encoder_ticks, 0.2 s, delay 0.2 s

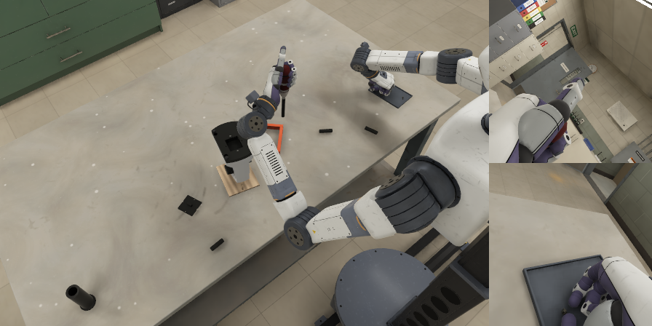R joints 60 29 -79 47 51 -101 155, 576 -402 0, 6 -9 -99, -68 -73 2, 2, tips 18 35 106, 18 59 108, 7 44 74, -10 40 66, -22 39 59. L joints 28 15 -2 101 106 -64 35, 535 85 425, -35 -92 18, -93 32 -15, 0, tips 68 -94 79, 22 -39 76, 5 -35 71, -11 -31 65, -29 -43 73. Torso joints 718. Base. Camera -72 686 1165, 49 -30 -81, -59 -80 -6
2727,2383,1154,2588,2627,896,3815,2,18,35,106,18,59,108,7,44,74,-10,40,66,-22,39,59,2367,2223,2028,3194,3250,1323,2444,0,68,-94,79,22,-39,76,5,-35,71,-11,-31,65,-29,-43,73,718,0,0,2048

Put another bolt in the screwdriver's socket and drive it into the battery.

2730,2354,1165,2528,2632,896,3824,2,18,35,106,18,59,108,7,44,74,-10,40,65,-21,39,59,2368,2225,2027,3195,3249,1323,2444,0,64,-96,80,22,-39,72,5,-37,65,-11,-33,61,-29,-44,72,718,0,0,2048
